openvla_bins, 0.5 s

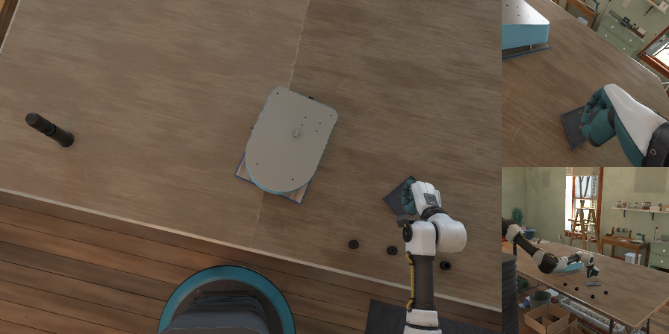R 434 87 1217, -16 15 98, 16 -97 17, 0, tips 18 41 106, 19 54 107, 7 45 63, -10 43 56, -22 41 51. Base. Camera 1259, 0 -19 -98

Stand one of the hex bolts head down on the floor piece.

79 110 116 162 148 75 0 128 128 128 128 128 128 128 128 128 128 128 128 128 128 128 128 128 128
